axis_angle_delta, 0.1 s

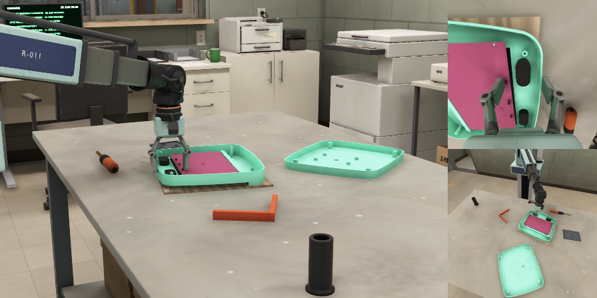R 586 290 41, 0 0 -100, -98 18 0, 69. Base. Camera 56 -1239 473, 40 89 -23, 91 -41 -1

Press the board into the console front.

position: 0.0 0.0 -0.1; rotation: -0.11 0.11 -0.99 0.5; gripper: 2.9
base: 0.0 0.0 0.0
